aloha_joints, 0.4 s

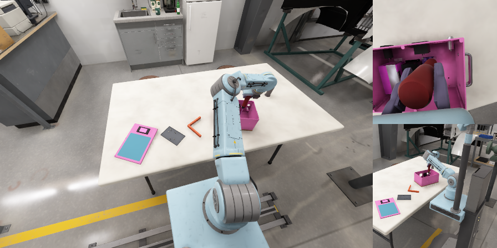R joints 12 72 -66 75 70 76 87, 611 -436 959, 42 -11 -90, -28 -96 -1, 34. Torso joints 585. Base. Camera 13 166 1567, 61 -16 -78, -25 -97 0
[0.201, 1.256, -1.160, 1.304, 1.220, 1.321, 1.515, 0.47, 0.585, 0.000, 0.000, 0.000]

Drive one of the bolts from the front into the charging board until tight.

[0.204, 1.259, -1.154, 1.302, 1.220, 1.324, 1.514, 0.00, 0.585, 0.000, 0.000, 0.000]
